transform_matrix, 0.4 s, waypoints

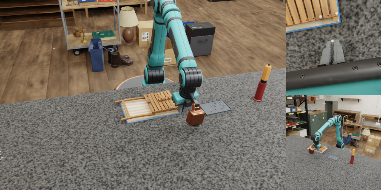R 658 -252 68, -24 8 -97, 22 97 3, 6. Base. Camera 1378 -928 855, -69 43 -58, 53 85 0
matrix: -0.945 0.224 -0.238 0.658 0.210 0.974 0.082 -0.252 0.251 0.027 -0.968 0.068; gripper: 0.006
base: 0.000 0.000 0.000

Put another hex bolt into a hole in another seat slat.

matrix: -0.789 0.273 -0.551 0.602 0.222 0.962 0.159 -0.295 0.573 0.003 -0.820 0.055; gripper: 0.000
